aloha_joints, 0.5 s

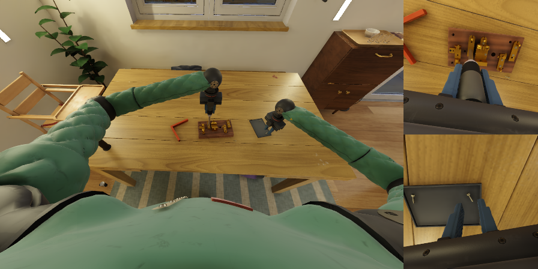R joints 25 58 -42 109 -122 88 103, 642 -405 42, -1 0 -100, -90 -43 1, 25. L joints 61 27 -74 110 65 -99 77, 660 -22 187, 0 0 -100, 0 -100 0, 31. Torso joints 777. Camera 132 -1 762, 54 3 -84, 4 -100 0
[1.060, 0.472, -1.300, 1.922, 1.137, -1.737, 1.351, 0.28, 0.431, 1.007, -0.742, 1.906, -2.133, 1.530, 1.795, 0.23, 0.777]

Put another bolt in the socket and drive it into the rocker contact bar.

[1.055, 0.472, -1.300, 1.917, 1.137, -1.731, 1.346, 0.19, 0.431, 1.007, -0.742, 1.906, -2.133, 1.530, 1.795, 0.23, 0.776]
